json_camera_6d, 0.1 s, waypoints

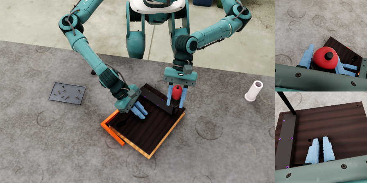R 22 93 1134, 62 68 39, -50 72 -48, 11. L 132 41 991, -16 97 19, -97 -19 13, 34. Base. Camera 1830, 0 -54 -84
{"right": {"position": [0.022, 0.093, 1.134], "rotation": [0.607, -0.101, -0.789, -0.499, 0.724, -0.476], "gripper": 0.011}, "left": {"position": [0.132, 0.041, 0.991], "rotation": [-0.161, 0.166, -0.973, -0.974, -0.187, 0.129], "gripper": 0.034}, "base": [0.000, 0.000, 0.000]}

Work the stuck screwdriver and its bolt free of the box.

{"right": {"position": [0.021, 0.100, 1.146], "rotation": [0.616, -0.085, -0.783, -0.495, 0.731, -0.469], "gripper": 0.011}, "left": {"position": [0.134, 0.046, 0.992], "rotation": [-0.130, 0.173, -0.976, -0.976, -0.195, 0.096], "gripper": 0.010}, "base": [0.000, 0.000, 0.001]}
